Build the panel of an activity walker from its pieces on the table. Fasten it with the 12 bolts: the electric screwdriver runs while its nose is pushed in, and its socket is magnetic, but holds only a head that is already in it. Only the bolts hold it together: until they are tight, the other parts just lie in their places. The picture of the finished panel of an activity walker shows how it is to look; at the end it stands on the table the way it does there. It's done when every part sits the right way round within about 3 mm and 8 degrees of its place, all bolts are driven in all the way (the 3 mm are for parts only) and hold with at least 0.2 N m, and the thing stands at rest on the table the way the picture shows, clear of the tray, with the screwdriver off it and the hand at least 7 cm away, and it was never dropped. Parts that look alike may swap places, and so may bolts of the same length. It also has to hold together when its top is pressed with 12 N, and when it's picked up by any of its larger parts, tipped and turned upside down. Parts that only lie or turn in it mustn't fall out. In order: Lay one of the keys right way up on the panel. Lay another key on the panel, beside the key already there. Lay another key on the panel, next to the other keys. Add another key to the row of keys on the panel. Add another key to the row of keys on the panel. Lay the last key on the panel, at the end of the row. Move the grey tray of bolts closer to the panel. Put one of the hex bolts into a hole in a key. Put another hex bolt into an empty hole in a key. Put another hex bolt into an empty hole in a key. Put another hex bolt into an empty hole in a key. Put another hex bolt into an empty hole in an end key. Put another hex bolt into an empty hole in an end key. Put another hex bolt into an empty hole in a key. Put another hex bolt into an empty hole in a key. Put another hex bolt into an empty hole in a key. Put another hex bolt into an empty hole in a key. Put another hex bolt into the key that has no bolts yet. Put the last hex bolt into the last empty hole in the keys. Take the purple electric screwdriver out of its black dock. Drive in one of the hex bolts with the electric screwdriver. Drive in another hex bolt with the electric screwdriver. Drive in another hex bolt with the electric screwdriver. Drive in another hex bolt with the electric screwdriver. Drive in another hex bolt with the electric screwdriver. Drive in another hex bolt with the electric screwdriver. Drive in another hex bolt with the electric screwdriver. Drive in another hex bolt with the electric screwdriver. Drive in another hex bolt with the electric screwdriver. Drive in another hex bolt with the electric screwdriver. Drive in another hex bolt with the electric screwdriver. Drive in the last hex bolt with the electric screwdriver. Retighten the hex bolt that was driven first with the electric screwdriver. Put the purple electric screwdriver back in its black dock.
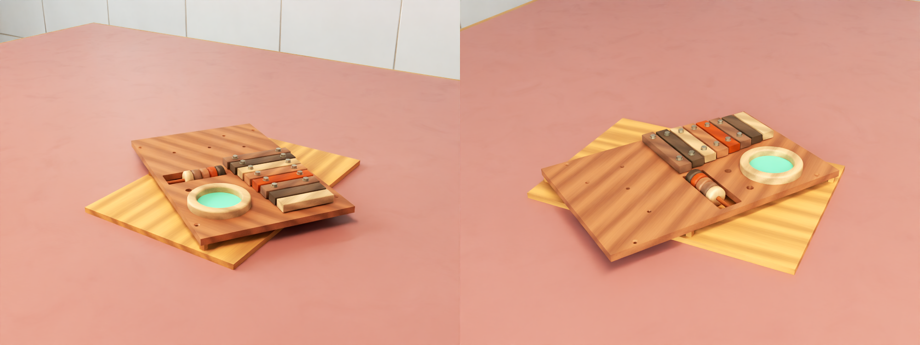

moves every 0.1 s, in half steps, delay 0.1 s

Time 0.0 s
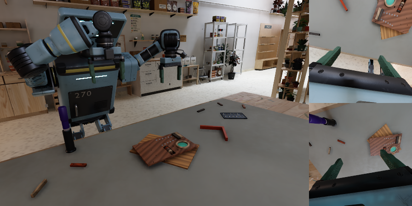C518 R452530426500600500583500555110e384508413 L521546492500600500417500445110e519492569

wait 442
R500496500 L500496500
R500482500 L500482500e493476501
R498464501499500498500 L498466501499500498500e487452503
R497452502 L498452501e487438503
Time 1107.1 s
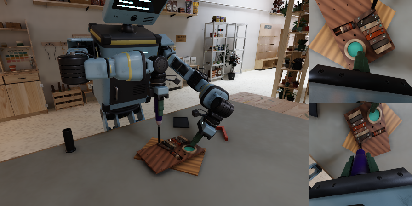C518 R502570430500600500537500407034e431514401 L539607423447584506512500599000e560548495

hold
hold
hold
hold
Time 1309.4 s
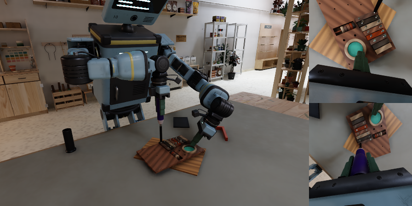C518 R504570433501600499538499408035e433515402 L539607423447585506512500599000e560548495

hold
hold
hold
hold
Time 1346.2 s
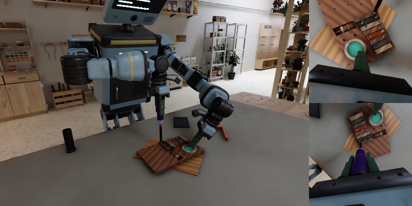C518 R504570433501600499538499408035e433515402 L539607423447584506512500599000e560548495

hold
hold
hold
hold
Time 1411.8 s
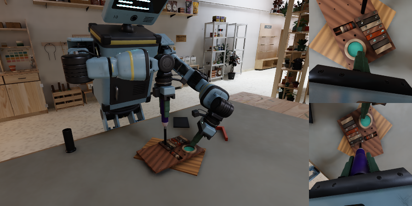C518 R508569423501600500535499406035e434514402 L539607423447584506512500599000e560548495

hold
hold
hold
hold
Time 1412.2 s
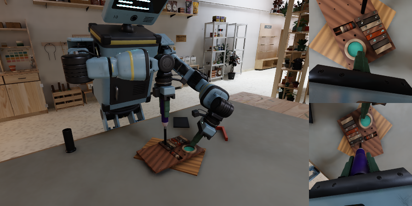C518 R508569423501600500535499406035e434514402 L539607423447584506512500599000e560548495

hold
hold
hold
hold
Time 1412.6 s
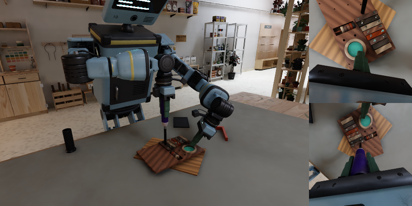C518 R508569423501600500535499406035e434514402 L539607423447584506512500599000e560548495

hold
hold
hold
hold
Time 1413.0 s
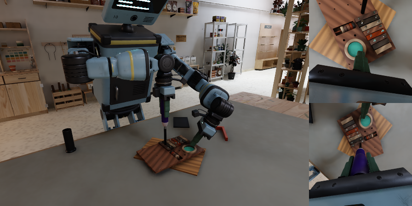C518 R508569423501600500535499406035e434514402 L539607423447584506512500599000e560548495

hold
hold
hold
hold
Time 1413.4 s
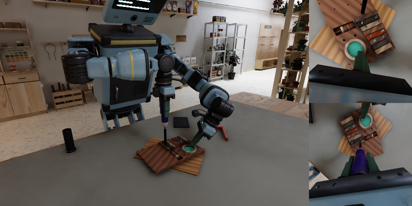C518 R508569423501600500535499406035e434514402 L539607423447584506512500599000e560548495

hold
hold
hold
hold
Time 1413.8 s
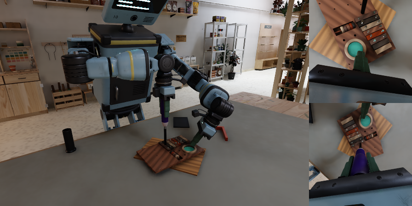C518 R508569423501600500535499406035e434514402 L539607423447584506512500599000e560548495

hold
hold
hold
hold
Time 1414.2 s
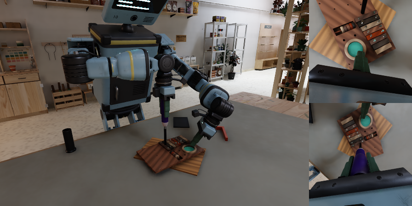C518 R508569423501600500535499406035e434514402 L539607423447584506512500599000e560548495

hold
hold
hold
hold
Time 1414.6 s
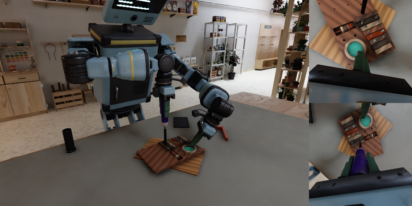C518 R508569423501600500535499406035e434514402 L539607423447584506512500599000e560548495

hold
hold
hold
hold
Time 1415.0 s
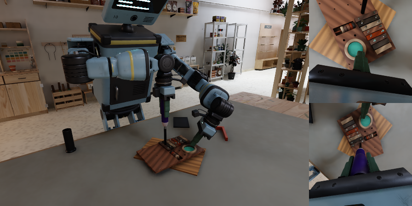C518 R508569423501600500535499406035e434514402 L539607423447584506512500599000e560548495

hold
hold
hold
hold
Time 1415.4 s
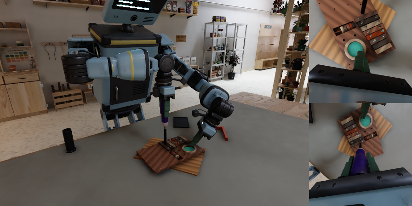C518 R508569423501600500535499406035e434514402 L539607423447584506512500599000e560548495

hold
hold
hold
hold
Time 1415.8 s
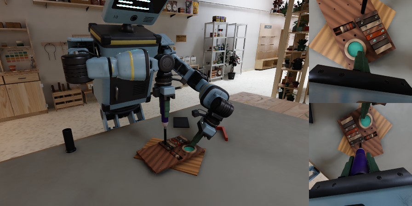C518 R508569423501600500535499406035e434514402 L539607423447584506512500599000e560548495

hold
hold
hold
hold
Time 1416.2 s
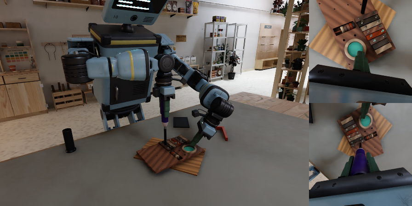C518 R508569423501600500535499406035e434514402 L539607423447584506512500599000e560548495

hold
hold
hold
hold
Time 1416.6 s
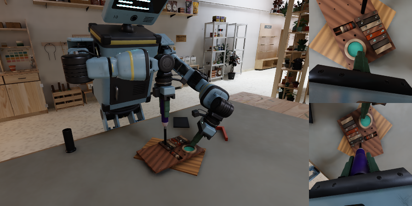C518 R508569423501600500535499406035e434514402 L539607423447584506512500599000e560548495

hold
hold
hold
hold
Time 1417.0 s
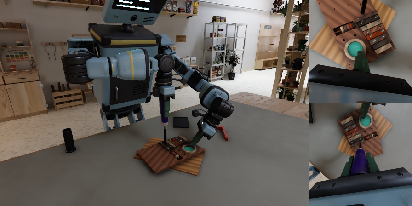C518 R508569423501600500535499406035e434514402 L539607423447584506512500599000e560548495

hold
hold
hold
hold
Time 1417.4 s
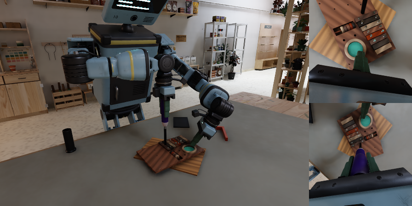C518 R508569423501600500535499406035e434514402 L539607423447584506512500599000e560548495

hold
hold
hold
hold
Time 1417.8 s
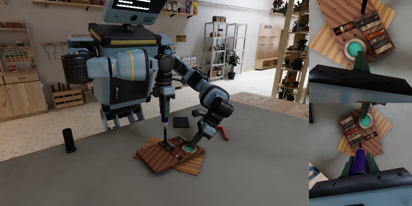C518 R508569423501600500535499406035e434514402 L539607423447584506512500599000e560548495

hold
hold
hold
hold
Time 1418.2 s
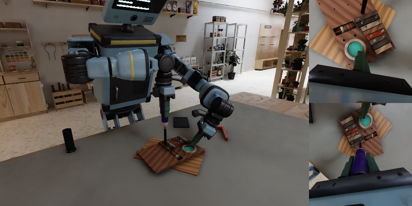C518 R508569423501600500535499406035e434514402 L539607423447584506512500599000e560548495

hold
hold
hold
hold
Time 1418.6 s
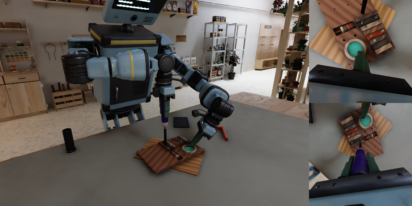C518 R508569423501600500535499406035e434514402 L539607423447584506512500599000e560548495

hold
hold
hold
hold
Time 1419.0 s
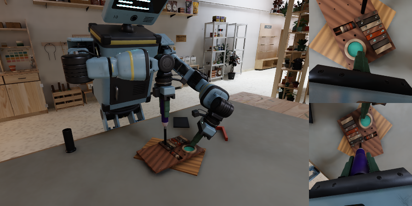C518 R508569423501600500535499406035e434514402 L539607423447584506512500599000e560548495

hold
hold
hold
hold
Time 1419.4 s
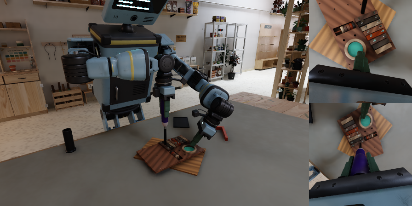C518 R508569423501600500535499406035e434514402 L539607423447584506512500599000e560548495

hold
hold
hold
hold
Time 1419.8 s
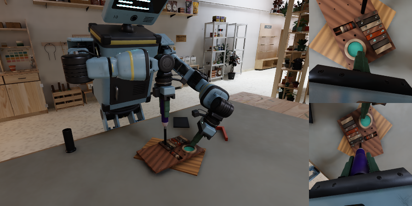C518 R508569423501600500535499406035e434514402 L539607423447584506512500599000e560548495

hold
hold
hold
hold
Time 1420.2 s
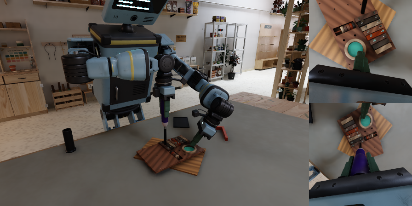C518 R508569423501600500535499406035e434514402 L539607423447584506512500599000e560548495

hold
hold
hold
hold
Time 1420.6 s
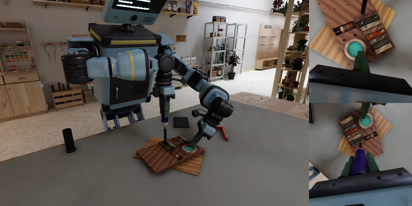C518 R508569423501600500535499406035e434514402 L539607423447584506512500599000e560548495

hold
hold
hold
hold
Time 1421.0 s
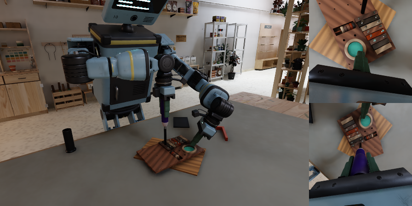C518 R508569423501600500535499406035e434514402 L539607423447584506512500599000e560548495

hold
hold
hold
hold
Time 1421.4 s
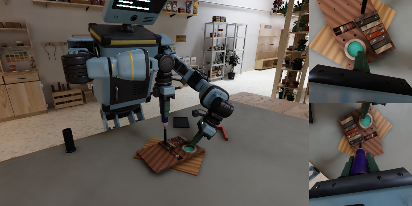C518 R508569423501600500535499406035e434514402 L539607423447584506512500599000e560548495

hold
hold
hold
hold
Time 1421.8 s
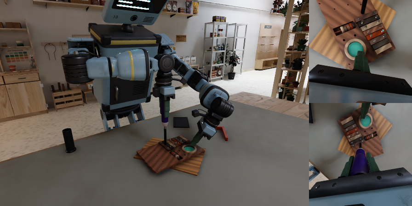C518 R508569423501600500535499406035e434514402 L539607423447584506512500599000e560548495

hold
hold
hold
hold
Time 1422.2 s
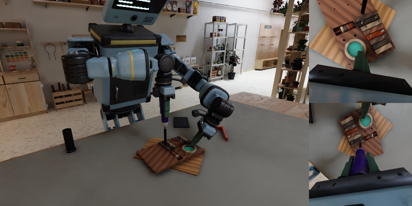C518 R508569423501600500535499406035e434514402 L539607423447584506512500599000e560548495

hold
hold
hold
hold
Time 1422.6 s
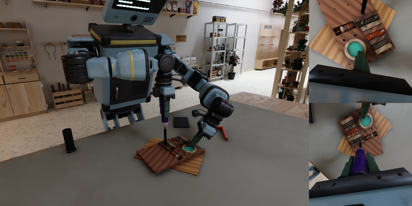C518 R508569423501600500535499406035e434514402 L539607423447584506512500599000e560548495

hold
hold
hold
hold
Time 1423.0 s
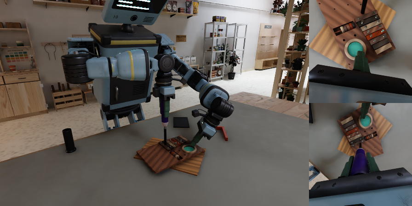C518 R508569423501600500535499406035e434514402 L539607423447584506512500599000e560548495

hold
hold
hold
hold
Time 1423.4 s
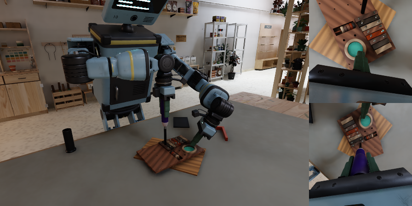C518 R508569423501600500535499406035e434514402 L539607423447584506512500599000e560548495

hold
hold
hold
hold
